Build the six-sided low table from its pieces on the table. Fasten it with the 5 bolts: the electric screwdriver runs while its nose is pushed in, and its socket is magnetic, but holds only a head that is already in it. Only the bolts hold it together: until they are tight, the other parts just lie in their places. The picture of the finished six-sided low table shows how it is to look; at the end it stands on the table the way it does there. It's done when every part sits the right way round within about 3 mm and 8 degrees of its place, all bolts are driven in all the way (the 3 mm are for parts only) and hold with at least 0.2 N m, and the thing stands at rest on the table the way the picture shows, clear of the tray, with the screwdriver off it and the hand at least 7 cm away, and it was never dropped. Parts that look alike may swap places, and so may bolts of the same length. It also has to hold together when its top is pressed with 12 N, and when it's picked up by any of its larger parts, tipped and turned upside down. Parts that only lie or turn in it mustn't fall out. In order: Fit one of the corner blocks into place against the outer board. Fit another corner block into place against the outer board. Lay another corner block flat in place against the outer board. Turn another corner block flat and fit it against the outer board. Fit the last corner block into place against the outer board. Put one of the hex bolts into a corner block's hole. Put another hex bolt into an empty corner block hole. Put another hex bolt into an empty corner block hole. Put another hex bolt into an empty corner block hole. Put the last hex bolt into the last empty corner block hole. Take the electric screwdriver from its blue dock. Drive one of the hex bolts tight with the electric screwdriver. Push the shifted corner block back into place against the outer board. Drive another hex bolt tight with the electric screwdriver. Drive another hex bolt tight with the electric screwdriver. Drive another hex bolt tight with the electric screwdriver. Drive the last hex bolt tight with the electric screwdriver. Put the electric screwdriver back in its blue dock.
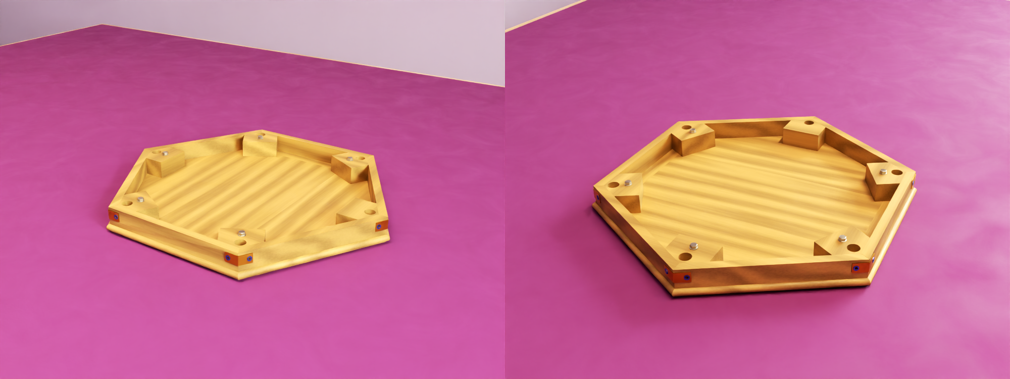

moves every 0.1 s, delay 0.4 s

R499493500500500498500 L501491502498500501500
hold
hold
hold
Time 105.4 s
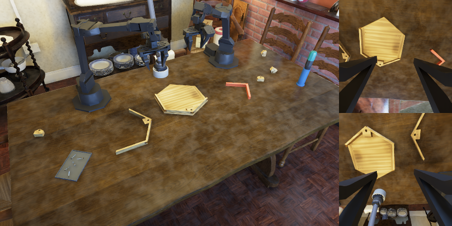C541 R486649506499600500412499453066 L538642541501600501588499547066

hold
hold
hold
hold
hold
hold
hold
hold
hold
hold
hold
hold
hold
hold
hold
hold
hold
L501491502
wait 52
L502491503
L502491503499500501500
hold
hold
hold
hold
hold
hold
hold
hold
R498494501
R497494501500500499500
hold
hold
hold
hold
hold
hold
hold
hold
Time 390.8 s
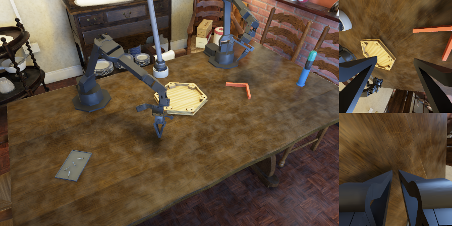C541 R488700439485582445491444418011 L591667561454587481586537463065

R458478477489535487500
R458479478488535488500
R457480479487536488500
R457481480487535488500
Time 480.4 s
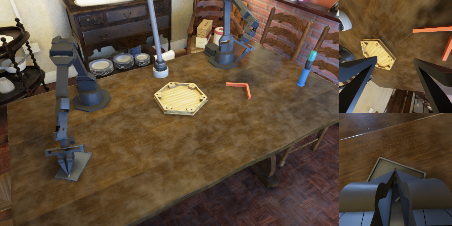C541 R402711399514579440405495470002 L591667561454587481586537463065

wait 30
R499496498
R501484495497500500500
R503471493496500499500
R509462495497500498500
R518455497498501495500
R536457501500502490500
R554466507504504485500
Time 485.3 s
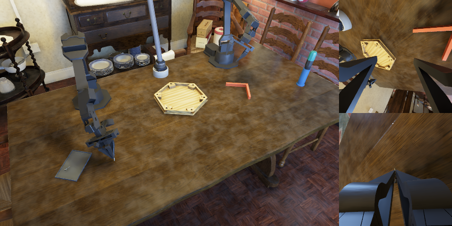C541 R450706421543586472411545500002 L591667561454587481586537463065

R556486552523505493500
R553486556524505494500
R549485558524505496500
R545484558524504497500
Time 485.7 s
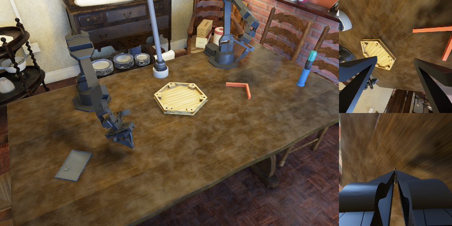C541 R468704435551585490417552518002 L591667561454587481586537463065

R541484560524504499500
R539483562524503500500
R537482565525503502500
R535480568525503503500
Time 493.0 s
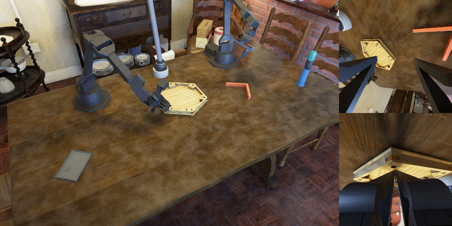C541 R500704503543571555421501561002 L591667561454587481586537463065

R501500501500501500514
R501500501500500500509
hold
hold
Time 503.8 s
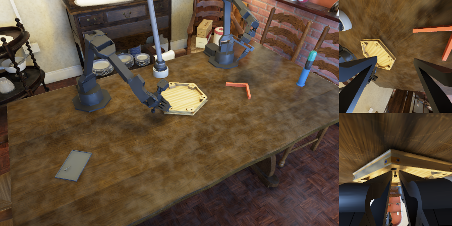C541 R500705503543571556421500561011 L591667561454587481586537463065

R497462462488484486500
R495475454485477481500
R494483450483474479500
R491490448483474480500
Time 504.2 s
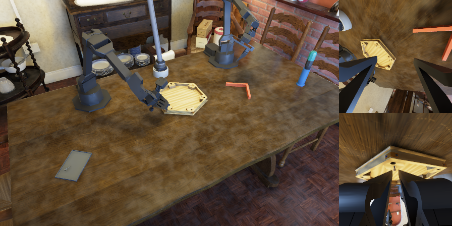C541 R498697499542572555419503558011 L591667561454587481586537463065

R489493447483474480500
R487493446482473480500
R486495446482473480500
R483495445482472480500
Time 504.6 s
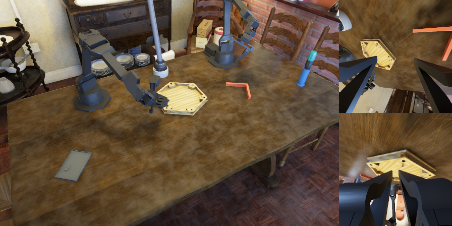C541 R496693487542572555410526534011 L591667561454587481586537463065

R481496444482472481500
R477495444483472481500
R473496444483472481500
R470496444483472481500
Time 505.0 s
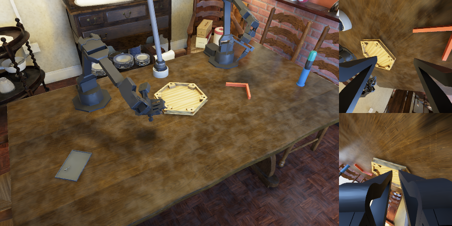C541 R491693472541574554413549500011 L591667561454587481586537463065

R467498444483472482500
R465497446483472482500
R462496449483471483500
R458496452483471483500
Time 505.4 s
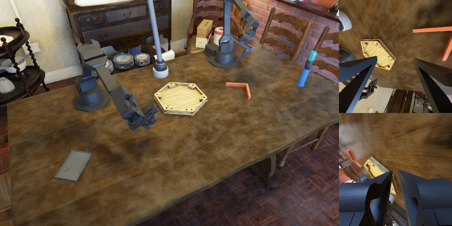C541 R483693456539575553430562464011 L591667561454587481586537463065

R454497453484471483500
R450498454484471483500
R447498455485470483500
R444498457485470483500
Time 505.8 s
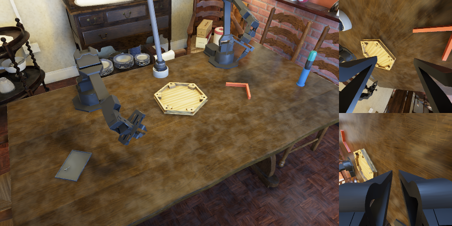C541 R472694441537577552458564435011 L591667561454587481586537463065

R441498459485470483500
R439498462486470483500
R437496465486470483500
R435496469487469484500
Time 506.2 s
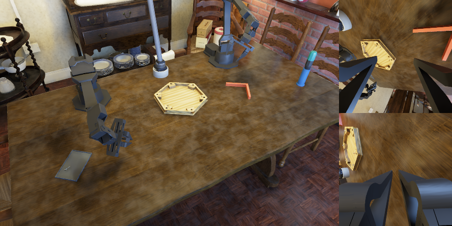C541 R456695428534579552495556417011 L591667561454587481586537463065

R433496471487469484500
R431497474488469483500
R428497477488470483500
R426497482489470483500
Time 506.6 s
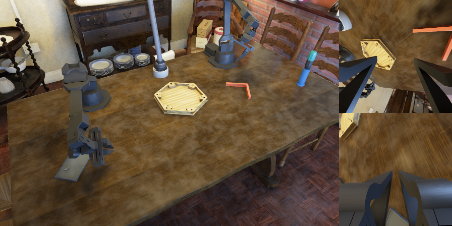C541 R438696418531580552533542415011 L591667561454587481586537463065

R424496485490471483500
R429498489491474484500
R436503492493478486500
R453508496495484490500
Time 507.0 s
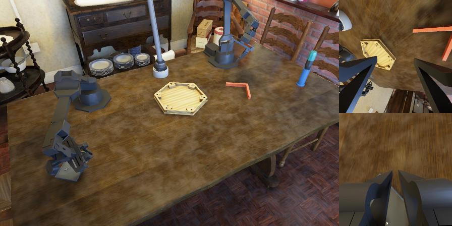C541 R417697411528580552567522429011 L591667561454587481586537463065

R472513498
R487510499
R495505498
R498501499
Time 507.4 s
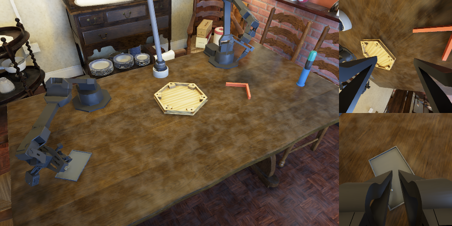C541 R396700409527579554586504450011 L591667561454587481586537463065

hold
hold
hold
hold
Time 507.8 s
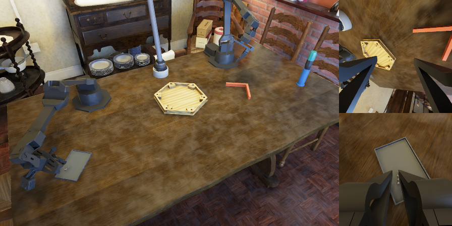C541 R394702409527580554587503452011 L591667561454587481586537463065

hold
hold
hold
hold
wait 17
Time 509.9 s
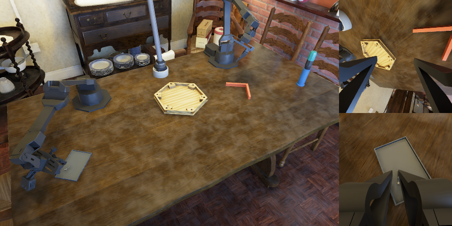C541 R394703409527579554587503452011 L591667561454587481586537463065

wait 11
R500499499
R501505498499502500500
R502511497500504499500
R503515497
R502515498500504499500
R500512498500502500500
R500508498
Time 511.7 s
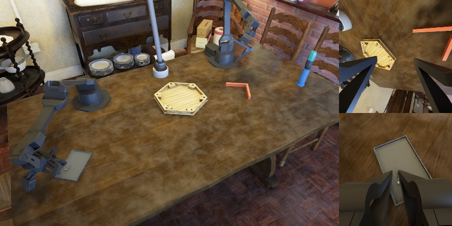C541 R394704409528580554587503451011 L591667561454587481586537463065

hold
hold
R499499498498500500489
hold
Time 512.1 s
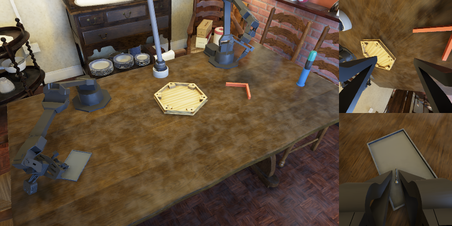C541 R395710408529579554586504449011 L591667561454587481586537463065

hold
hold
hold
hold
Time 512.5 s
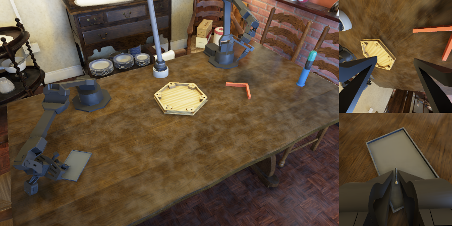C541 R395710408530579554586503449002 L591667561454587481586537463065

hold
hold
hold
hold
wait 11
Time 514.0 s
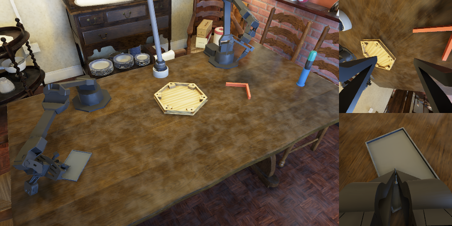C541 R395710408530579554586503449002 L591667561454587481586537463065

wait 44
R498490497
R499472495496500500500
R506459495496502501500
R521453498498506504500
R539452501499510507500
R556456503500514511500
R567464507502517513500
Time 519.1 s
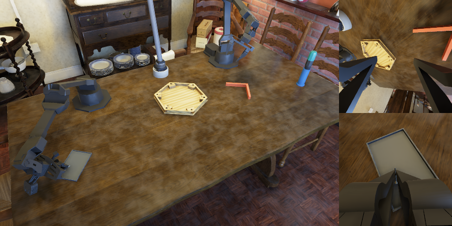C541 R396708408530578555585504448002 L591667561454587481586537463065

R572471511503519514500
R573473515504520514500
R573472519504520514500
R571471524504520515500
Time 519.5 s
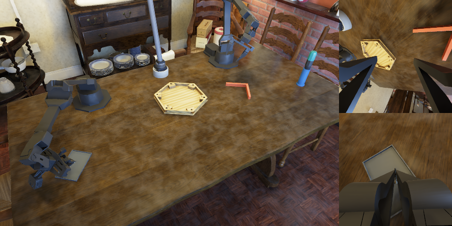C541 R408702410529578555576516437002 L591667561454587481586537463065

R568472530504520515500
R567473535505520515500
R566474538505521515500
R565475541505521515500
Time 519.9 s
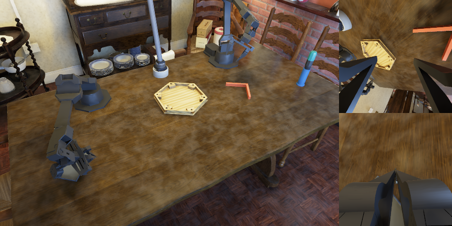C541 R432700417527577557552538424002 L591667561454587481586537463065

R562475544505521515500
R559474548506521515500
R557474553506521516500
R554474556506522516500
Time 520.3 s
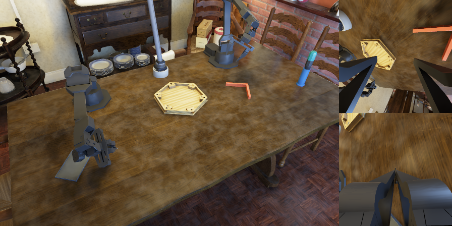C541 R449699427525577559528553420002 L591667561454587481586537463065

R550474558506522517500
R546474560507522517500
R542474562507522518500
R539475565507522519500
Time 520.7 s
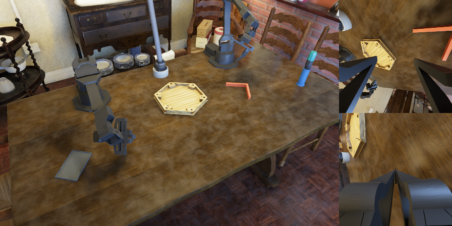C541 R467697445523575562492565424002 L591667561454587481586537463065

R536477567507522519500
R532479569507523520500
R528480570507523520500
R524480571507523521500
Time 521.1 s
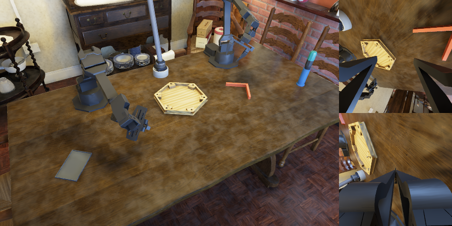C541 R478695461521574564462567436002 L591667561454587481586537463065

R519480572507523522500
R515481572507523522500
R511483572507523523500
R508485571507523523500
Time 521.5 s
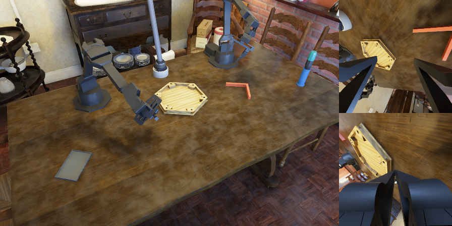C541 R487694482518572567431558457002 L591667561454587481586537463065

R503486571507523523500
R498488569506522523500
R494488566505521523500
R493496556504518520500
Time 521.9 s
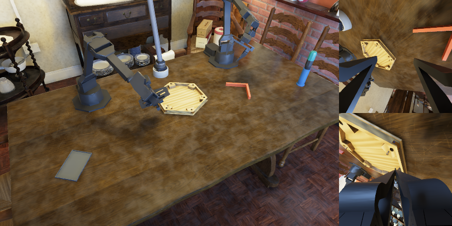C541 R490693503515571569408536483002 L591667561454587481586537463065

R494510541503512514500
R496520525502507508500
R498521512
R499519505
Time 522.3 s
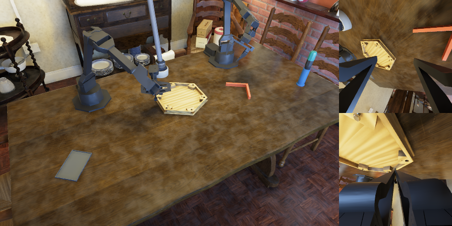C541 R489693523511569571401508507002 L591667561454587481586537463065

hold
hold
R501501502
hold
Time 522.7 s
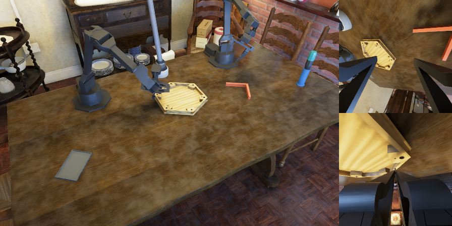C541 R487699529510569572401501513002 L591667561454587481586537463065

hold
hold
hold
hold
hold
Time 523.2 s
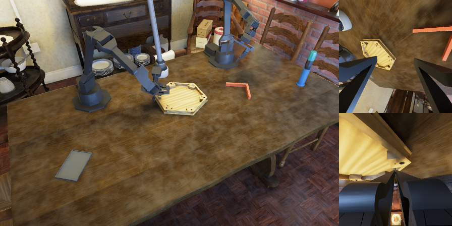C541 R487701529510569572401500513002 L591667561454587481586537463065

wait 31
R501500501
R501503502
R501505502
R500505502
R500505502500500500500
R500504501
hold
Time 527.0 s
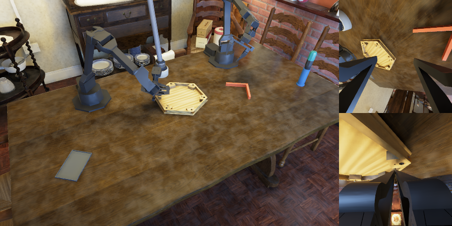C541 R488702529510569572401500513002 L591667561454587481586537463065

hold
hold
hold
hold
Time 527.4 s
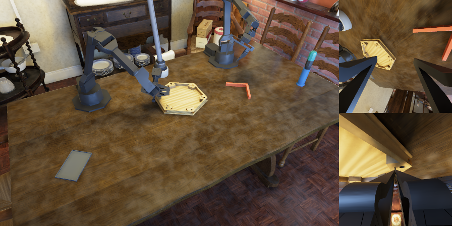C541 R487703529510569572401500513002 L591667561454587481586537463065

hold
hold
hold
hold
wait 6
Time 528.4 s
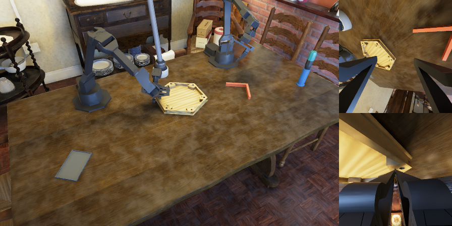C541 R487704529509569572401500513002 L591667561454587481586537463065

hold
hold
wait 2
R501499501
hold
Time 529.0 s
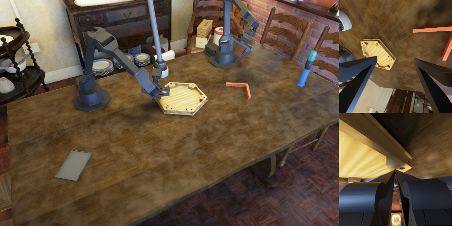C541 R487704529509569572401500513002 L591667561454587481586537463065

R501501502
R502504502
R502504502
R501503502501500499515
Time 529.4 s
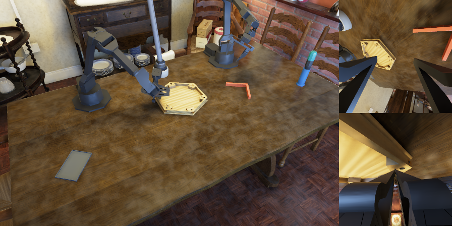C541 R487704529509569572401500513002 L591667561454587481586537463065

R501501502501500499509
hold
hold
R500500501
